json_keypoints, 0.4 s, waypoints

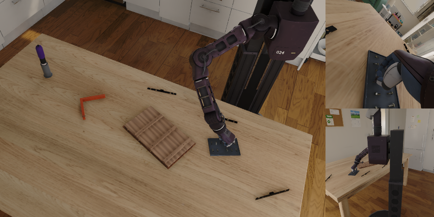R 441 -267 9, 0 0 -100, 42 91 0, 0, tips 15 34 90, 16 44 91, 6 37 55, -8 35 49, -18 34 44. Base. Camera 1180 -642 1208, -62 4 -79, 0 100 6
{"arm": {"points": [442.0, -267.0, 129.1, 437.3, -275.9, 9.1, 445.6, -257.7, 9.1], "thumb": [14.8, 33.9, 90.1], "index": [15.8, 44.1, 91.4], "middle": [5.7, 37.5, 54.8], "ring": [-8.5, 35.1, 48.8], "little": [-18.3, 34.2, 44.4]}, "base": [0.0, 0.0, 0.000]}

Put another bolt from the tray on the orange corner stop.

{"arm": {"points": [442.8, -266.9, 134.5, 438.2, -275.8, 14.5, 446.5, -257.6, 14.5], "thumb": [15.4, 38.7, 87.9], "index": [16.8, 39.2, 88.6], "middle": [5.7, 37.4, 53.7], "ring": [-8.4, 36.1, 47.2], "little": [-18.1, 35.3, 43.0]}}
